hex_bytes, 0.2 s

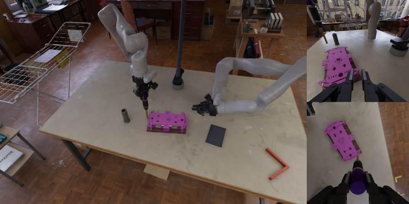R -102 648 729, 0 100 -1, -59 -1 -81, 31. L 208 819 774, -80 39 46, 51 2 86, 17. Camera 1712, -6 69 72, 100 8 0

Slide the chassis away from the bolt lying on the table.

65C70A7EA8147EB944D3D8547898926CC6C88A0C11
